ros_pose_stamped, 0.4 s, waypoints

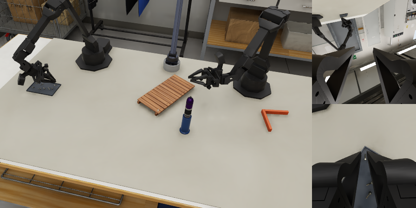R 338 -581 37, -34 49 -80, 83 56 0, 11. L 333 134 196, 34 -94 1, 91 33 26, 36. Camera 1261 138 887, -72 -12 -69, -21 98 4
right_pose: {position: {x: 0.3381, y: -0.5807, z: 0.0366}, orientation: {x: -0.444, y: -0.839, z: -0.145, w: 0.278}}
right_gripper: {position: 0.0109}
left_pose: {position: {x: 0.3332, y: 0.1336, z: 0.1958}, orientation: {x: 0.477, y: 0.519, z: -0.328, w: 0.629}}
left_gripper: {position: 0.0355}

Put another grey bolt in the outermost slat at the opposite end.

right_pose: {position: {x: 0.3410, y: -0.5812, z: 0.0244}, orientation: {x: -0.448, y: -0.838, z: -0.144, w: 0.277}}
left_pose: {position: {x: 0.3324, y: 0.1335, z: 0.1960}, orientation: {x: 0.474, y: 0.520, z: -0.326, w: 0.631}}
